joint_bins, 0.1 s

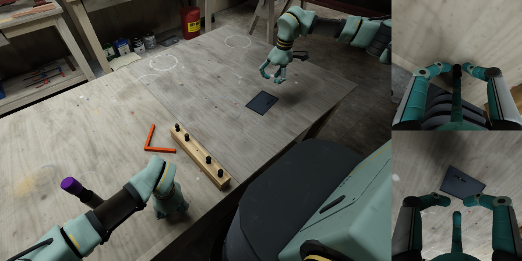R joints 79 61 -80 86 -130 108 74, 510 -432 127, 0 0 -100, -10 100 0, 28, tips 0 -21 133, 19 11 132, -19 11 132. L joints 72 50 -98 126 -142 95 31, 364 214 21, 0 0 -100, 94 -35 0, 27, tips 0 22 147, 18 -11 146, -18 -11 147. Torso joints 344. Base. Camera 151 245 661, 51 -35 -78, -61 -79 -5

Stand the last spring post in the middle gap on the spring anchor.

128 128 128 128 128 128 128 50 128 128 128 128 128 128 128 128 128 128 128 128 128 128 128 128 41 128 126 128 126 129 129 130 129 128 128 128 128 128
